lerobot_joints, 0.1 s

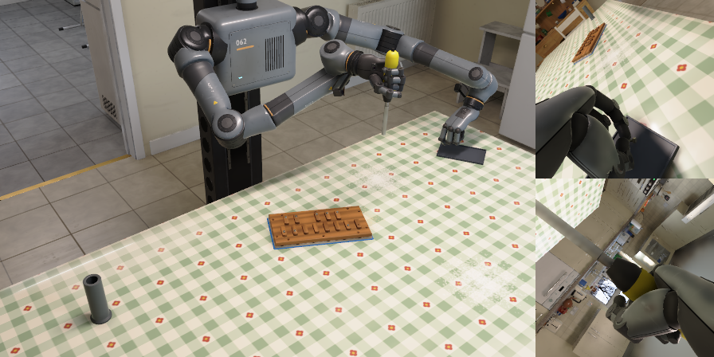R joints 54 12 -50 101 -22 -67 -27, 635 90 384, 93 -36 -2, 36 93 -1, 0, tips 38 58 105, 24 37 70, 6 36 70, -12 33 63. L joints 21 70 -19 67 110 -87 -94, 488 508 27, 0 -1 -100, -14 99 -1, 0, tips 18 -40 107, 24 -52 109, 6 -44 68, -13 -41 61. Torso joints 598. Base. Camera 1553 -823 950, -72 43 -55, 52 86 -2
{"right_j1.pos": 53.6, "right_j2.pos": 12.1, "right_j3.pos": -50.5, "right_j4.pos": 101.2, "right_j5.pos": -22.5, "right_j6.pos": -67.0, "right_j7.pos": -26.9, "right_grip.pos": 0, "right_thumb_x.pos": 37.8, "right_thumb_y.pos": 58.1, "right_thumb_z.pos": 105.0, "right_index_x.pos": 24.0, "right_index_y.pos": 36.7, "right_index_z.pos": 70.4, "right_middle_x.pos": 5.6, "right_middle_y.pos": 35.8, "right_middle_z.pos": 69.6, "right_ring_x.pos": -12.5, "right_ring_y.pos": 32.7, "right_ring_z.pos": 63.4, "left_j1.pos": 21.2, "left_j2.pos": 70.0, "left_j3.pos": -19.2, "left_j4.pos": 66.9, "left_j5.pos": 110.2, "left_j6.pos": -86.8, "left_j7.pos": -93.9, "left_grip.pos": 0, "left_thumb_x.pos": 17.6, "left_thumb_y.pos": -40.2, "left_thumb_z.pos": 106.9, "left_index_x.pos": 24.4, "left_index_y.pos": -52.1, "left_index_z.pos": 108.5, "left_middle_x.pos": 5.6, "left_middle_y.pos": -44.0, "left_middle_z.pos": 68.1, "left_ring_x.pos": -13.3, "left_ring_y.pos": -40.8, "left_ring_z.pos": 61.1, "t1.pos": 598.1, "forward.pos": 0.0, "left.pos": 0.0, "turn_left.pos": 0.0}

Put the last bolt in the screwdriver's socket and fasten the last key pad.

{"right_j1.pos": 53.7, "right_j2.pos": 12.0, "right_j3.pos": -50.3, "right_j4.pos": 101.3, "right_j5.pos": -22.2, "right_j6.pos": -67.2, "right_j7.pos": -27.1, "right_grip.pos": 0, "right_thumb_x.pos": 37.0, "right_thumb_y.pos": 61.7, "right_thumb_z.pos": 103.2, "right_index_x.pos": 22.1, "right_index_y.pos": 44.7, "right_index_z.pos": 56.4, "right_middle_x.pos": 8.6, "right_middle_y.pos": 45.7, "right_middle_z.pos": 56.8, "right_ring_x.pos": -10.5, "right_ring_y.pos": 43.6, "right_ring_z.pos": 53.6, "left_j1.pos": 20.8, "left_j2.pos": 70.7, "left_j3.pos": -18.7, "left_j4.pos": 68.6, "left_j5.pos": 110.7, "left_j6.pos": -86.6, "left_j7.pos": -92.7, "left_grip.pos": 0, "left_thumb_x.pos": 18.0, "left_thumb_y.pos": -41.8, "left_thumb_z.pos": 106.0, "left_index_x.pos": 24.4, "left_index_y.pos": -48.5, "left_index_z.pos": 106.1, "left_middle_x.pos": 5.6, "left_middle_y.pos": -44.0, "left_middle_z.pos": 68.3, "left_ring_x.pos": -13.4, "left_ring_y.pos": -40.8, "left_ring_z.pos": 61.2, "t1.pos": 598.3, "forward.pos": 0.0, "left.pos": 0.0, "turn_left.pos": 0.0}
